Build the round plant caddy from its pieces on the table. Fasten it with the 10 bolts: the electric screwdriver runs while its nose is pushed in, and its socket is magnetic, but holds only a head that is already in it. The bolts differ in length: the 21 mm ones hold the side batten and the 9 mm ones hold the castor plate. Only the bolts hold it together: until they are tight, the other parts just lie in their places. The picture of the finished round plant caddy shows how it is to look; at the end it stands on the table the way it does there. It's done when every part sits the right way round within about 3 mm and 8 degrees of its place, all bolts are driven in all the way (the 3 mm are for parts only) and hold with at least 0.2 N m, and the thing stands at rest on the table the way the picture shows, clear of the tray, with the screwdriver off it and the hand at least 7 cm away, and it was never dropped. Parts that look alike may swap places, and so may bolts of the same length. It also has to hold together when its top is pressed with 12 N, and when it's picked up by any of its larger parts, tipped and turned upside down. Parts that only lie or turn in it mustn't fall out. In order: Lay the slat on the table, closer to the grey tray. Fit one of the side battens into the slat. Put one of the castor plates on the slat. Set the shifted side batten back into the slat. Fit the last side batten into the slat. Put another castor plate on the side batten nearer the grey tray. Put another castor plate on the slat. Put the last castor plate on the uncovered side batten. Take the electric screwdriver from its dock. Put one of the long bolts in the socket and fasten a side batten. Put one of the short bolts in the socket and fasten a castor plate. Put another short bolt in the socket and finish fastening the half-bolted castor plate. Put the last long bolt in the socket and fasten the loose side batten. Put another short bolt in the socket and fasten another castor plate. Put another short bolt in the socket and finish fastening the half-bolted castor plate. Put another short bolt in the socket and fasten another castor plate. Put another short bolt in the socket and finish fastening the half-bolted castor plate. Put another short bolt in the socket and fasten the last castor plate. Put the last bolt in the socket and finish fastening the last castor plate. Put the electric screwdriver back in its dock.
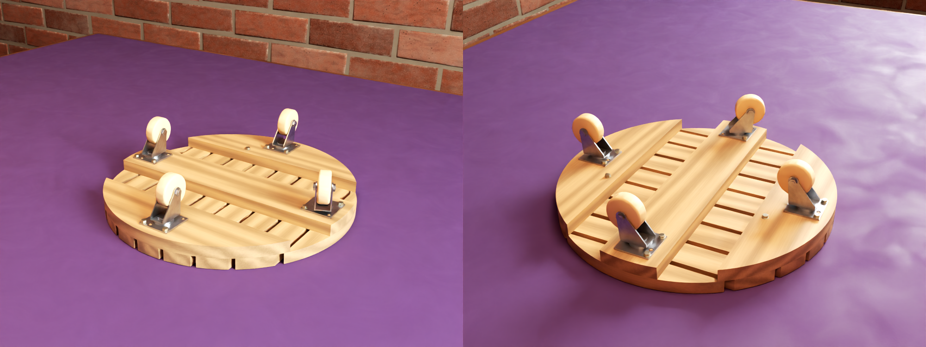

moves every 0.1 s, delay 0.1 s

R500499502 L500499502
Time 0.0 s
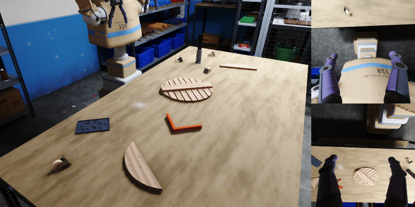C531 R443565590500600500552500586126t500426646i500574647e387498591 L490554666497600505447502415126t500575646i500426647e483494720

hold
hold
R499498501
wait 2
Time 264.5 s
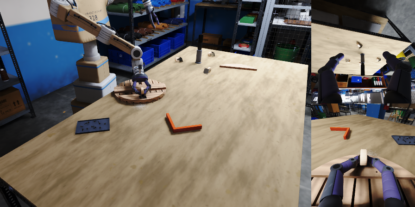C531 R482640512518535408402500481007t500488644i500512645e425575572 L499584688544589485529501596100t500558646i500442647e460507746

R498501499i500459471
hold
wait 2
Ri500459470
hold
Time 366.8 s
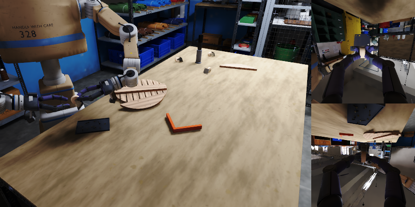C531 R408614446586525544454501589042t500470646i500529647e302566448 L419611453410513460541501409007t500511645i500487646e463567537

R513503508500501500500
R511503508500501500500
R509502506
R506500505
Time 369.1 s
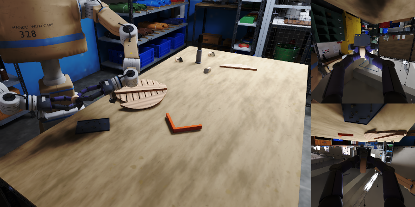C531 R416617451587524542456500590017t500484646i500518647e309570451 L419611453410513460541501409007t500511645i500487646e463567537

Rt500522489i500467482
hold
Ri500468483
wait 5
Lt500487494i500521490
Lt500497499i500505498
Lt500501500i500499500
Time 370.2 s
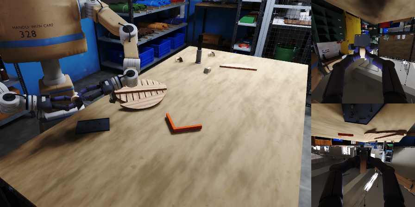C531 R416617451587524542456500590014t500485645i500516646e309570451 L419611453409513460541501409008t500511646i500487646e463567537

Lt500503500i500497500
R499498501 Lt500507500i500494500
L499499501t500517500i500485500
Lt500514500i500488501
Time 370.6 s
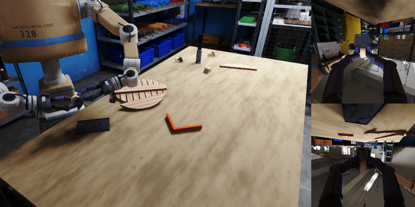C531 R416617451587525542456500590013t500485645i500515646e309570451 L419611453410513460541501409019t500517646i500482646e463567537

Lt500508500
Lt500501500i500498500
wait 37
Rt500521489
hold
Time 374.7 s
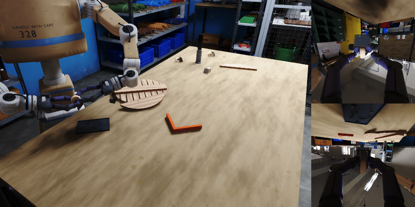C531 R416617451587524542456500590013t500485645i500515646e309570451 L419611453410513460541501409039t500528646i500473646e463567537

hold
hold
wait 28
L500497502
L502497503
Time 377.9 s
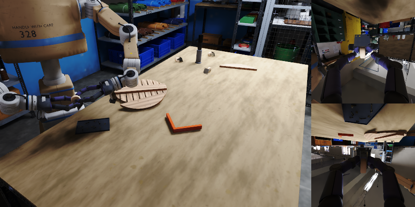C531 R416617451587524542456500590013t500486645i500516646e309570451 L419611453409513460541501409039t500528646i500473646e463567537

L507497505
L511496507t500501500i500499500
L516495510501500499500
R498499501 L520493513502499499500i500499500
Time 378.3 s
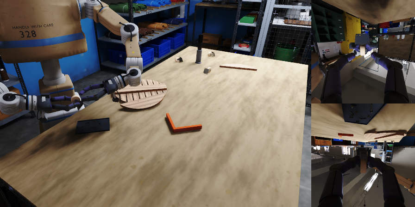C531 R416617451587524542456500590013t500486645i500516646e309570451 L423610455410514460541501409040t500529646i500472646e465567538

R496498500 L520493513505496498500t500503500i500497500
R493496499 L519494512510493496500t500501500i500498500
R491496500499499501500 L514495511515490493500t500507500i500493500
R489499501497498502500 L509496510519486491500t500502500i500498500
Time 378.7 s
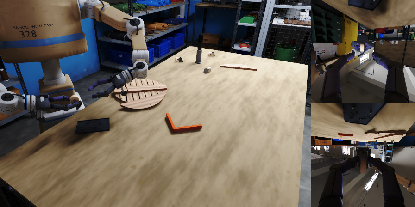C531 R415617450587525542456500590013t500486645i500516646e308569451 L432609460414522454548509413044t500531646i500470646e471561545

R487502505494495505500 L507495510523482490500t500510500i500489500
R485505508491492508500 L506495510524480490500t500504500i500496500
R484508513487488510500 L508492510524477489500t500512500i500488500
R484512519484484513500 L511490511523475489500t500504500i500496500
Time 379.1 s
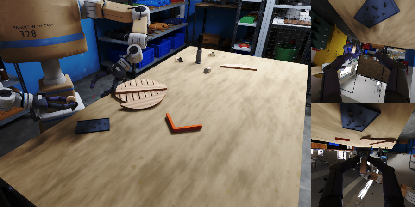C531 R409619453580537547448505585013t500486645i500516646e306564448 L436608463434551445573527437060t500539646i500462647e479548555

R482513522483481516500 L515487513521473489500t500511500i500488500
R480512521482479518500 L518483515519472489500t500506500i500497500
R478509518482478518500 L518479518517471489500t500511500i500488500
R477506516484478517500e531471512 L517474521515470489500t500506500i500497500
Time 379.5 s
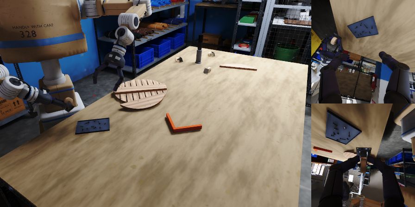C531 R401627462553566553424510564013t500486645i500516646e313550447 L445603469467576444595527481080t500550646i500453647e480536559

R478502513487480514500 L515471524512471489500t500507500i500490500e491464490
R480500509490483512500e524485513 L513471526511473489500
R485498506492488509500 L511473525508476490500
R490499505495492507500 L509477523506480492500e486468491
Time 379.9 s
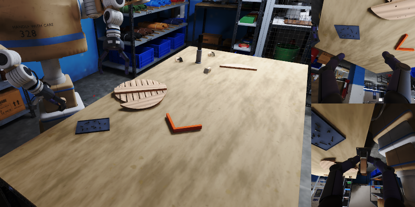C531 R391630467525583550408504540013t500486645i500516646e323538451 L453592480503587451596511526097t500557646i500444647e478522558

R494497503498495504500e510500506 L506481517505485495500e486468493
L503488512504490496500
L500494507503495498500
L498497503501498499500e496494497
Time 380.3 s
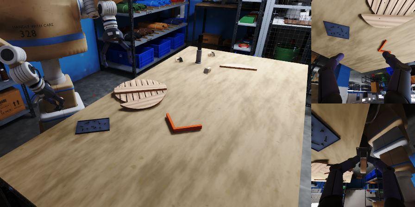C531 R389629468518586548406500534013t500486645i500516646e327537453 L457585487519588457589502545099t500558646i500442647e473510556

R499499501
L498498501
hold
hold
B499502504
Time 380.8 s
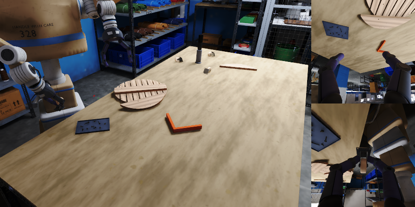C531 R389630468518586548406500534013t500486645i500516646e327537453 L457585488520588458589501546099t500558646i500442647e472509556

B498507515
R499498502499500500500 B496514528
B494520541
B492525553
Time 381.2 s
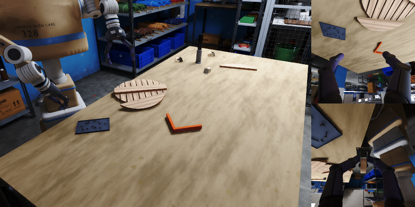C531 R394630472516586549405500530013t500486645i500516646e334537455 L461585495522589459587501550099t500558646i500442647e474509564

B490530563
B489533569
B489534572
B489534572
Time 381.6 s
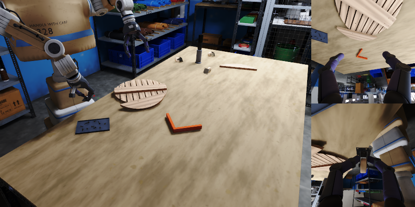C531 R418630492506586551401500512013t500486645i500516646e361537464 L479585527529589464576501565099t500558646i500442647e479509597

B489533570
B490530563
B492526553
B493521544
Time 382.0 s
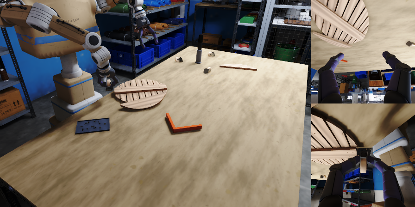C531 R439630520496586551400500491013t500486645i500516646e388537480 L492585567536588470561502579099t500558646i500442647e476509634

B495514531
B498508516
hold
hold
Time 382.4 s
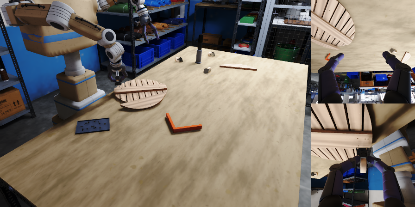C531 R446629534491586550402500481013t500486645i500516646e400537490 L494585586539588474553502585099t500558646i500442647e473508651

hold
hold
hold
hold
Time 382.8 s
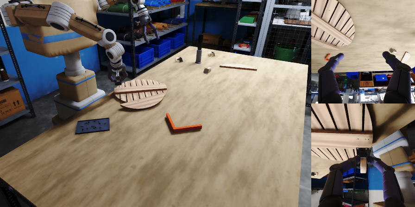C531 R446630534491586550402500482013t500486645i500516646e400537490 L494585586539589474553501585099t500558646i500442647e473509652

hold
hold
hold
hold
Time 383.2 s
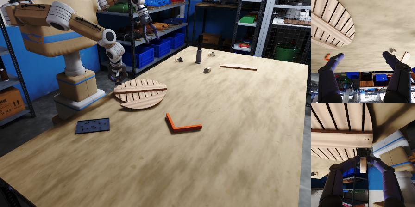C531 R446630534491586550402500482013t500486645i500516646e400537490 L494585586539589474553501585099t500558646i500442647e473509652

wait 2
R498500500
R498502500
R498504500
R498506499
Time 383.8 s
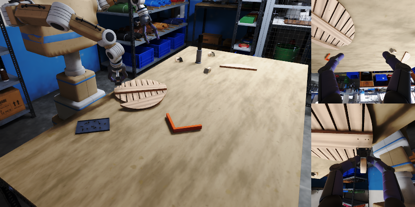C531 R446630534491586550402500482013t500486645i500516646e400537490 L494585586539589474553501585099t500558646i500442647e473509652

R499508499
R499509500
R498509500
R498507500
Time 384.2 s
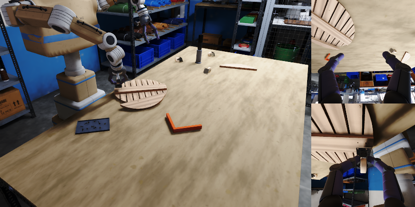C531 R446634534491586550402500482013t500486645i500516646e401541491 L494585586539589474553501585099t500558646i500442647e473509652

R498504500
R499501500t500520490
hold
R498499500
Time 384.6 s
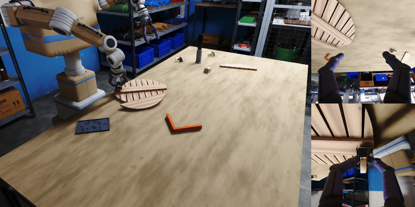C531 R446637534491586550402500482013t500486645i500516646e401543492 L494585586539589474553501585099t500558646i500442647e473509652

hold
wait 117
R499499500501500500500
R499500501
R499502501
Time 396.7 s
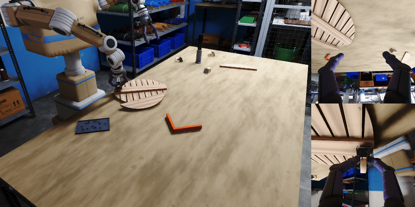C531 R446637534491586551402500482013t500486645i500516646e401543492 L494585586539589474553501585099t500558646i500442647e473509652

R499502501500500501500
R498502501
R498502500
hold
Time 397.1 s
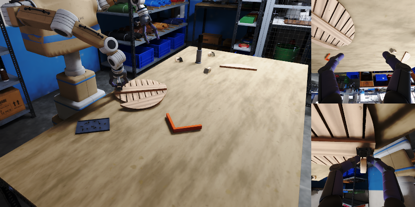C531 R446639534490585551402499481013t500486645i500516646e401544493 L494585586539589474553501585099t500558646i500442647e473509652

R498499500
R498499500
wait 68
Rt500513495i500480492
Rt500502499i500496499
Rt500498500i500501500
Rt500496500i500503500
Rt500493500i500507500
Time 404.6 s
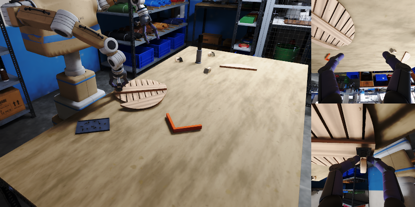C531 R446639534490586551402499482016t500484645i500517647e401545493 L494585586539589474553501585099t500558646i500442647e473509652

Rt500492500i500508500
Ri500505500
Rt500498501
hold
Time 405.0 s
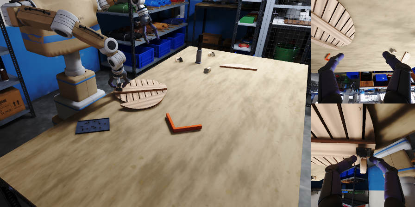C531 R446639534490586551402499482032t500475645i500524647e401545493 L494585586539589474553501585099t500558646i500442647e473509652

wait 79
Rt500499500
R498497499
R499494497t500498500i500502500
R499489495
R499484493t500496500i500504500
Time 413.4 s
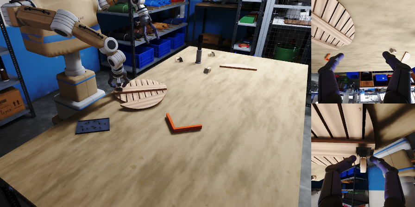C531 R447638534490586551402499482034t500474646i500525647e401544493 L494585586539589474553501585099t500558646i500442647e473509652

R499479490500501500500
R499476486499503501500t500496500i500504500
R496477479498508504500t500496500i500504500
R493481473497513506500i500504500
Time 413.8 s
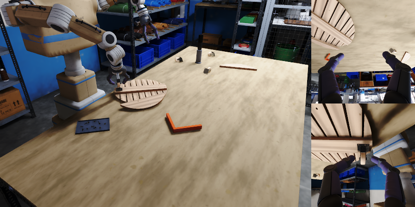C531 R447630529491586550401499484041t500470646i500529647e400538489 L494585586539589474553501585099t500558646i500442647e473509652

R489490465495519508500t500495500i500506500
R486496458494524510500i500504500e486500478
R484502454494527510500t500493500i500507500
R483506452493529511500t500496500i500504500
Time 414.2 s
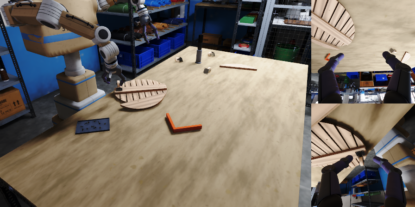C531 R444626514495588546402487512052t500465646i500534647e394534480 L494585586539589474553501585099t500558646i500442647e473509652

R483506451493531511500t500493500i500508500
R484506450493531511500t500496500i500504500
R485506450494531510500t500492500i500508500
R485507450494532509500t500496500i500505500
